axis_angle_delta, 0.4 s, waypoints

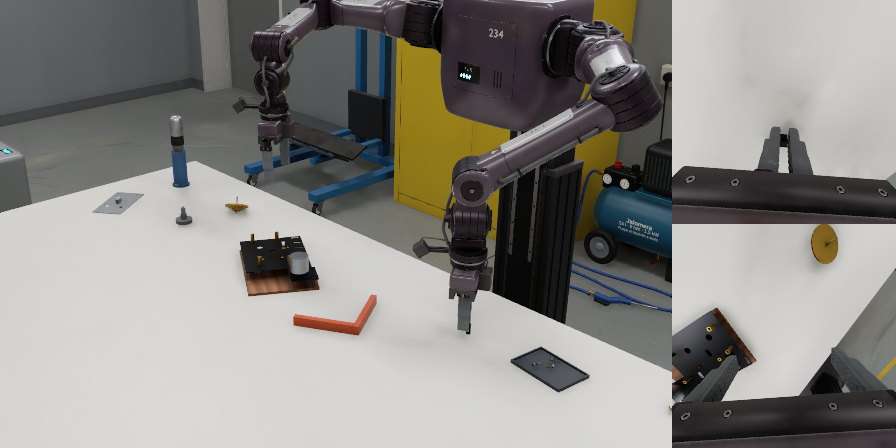R 404 -380 161, 0 3 -100, -83 -56 -2, 110. L 455 247 33, 0 0 -100, -85 -53 0, 9. Base. Camera 1553 1134 842, -61 -69 -40, -75 66 -1

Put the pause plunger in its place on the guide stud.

right position: 1.6 7.0 0.9; rotation: 0.85 -0.11 0.52 22.1; gripper: 4.8
left position: 0.1 -0.6 5.6; rotation: -0.01 -0.01 1.00 4.4; gripper: 0.0
